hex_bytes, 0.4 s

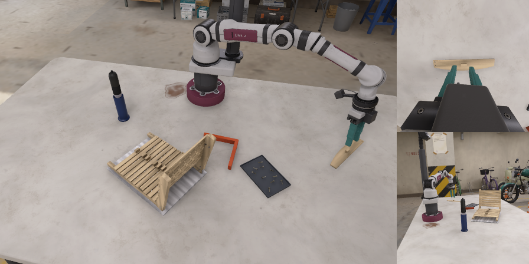R 529 703 668, 10 99 -11, -83 2 -56, 30. Camera 765, 0 70 71, 100 1 0

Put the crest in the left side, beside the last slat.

80A80D8187EE7FA6E59F5
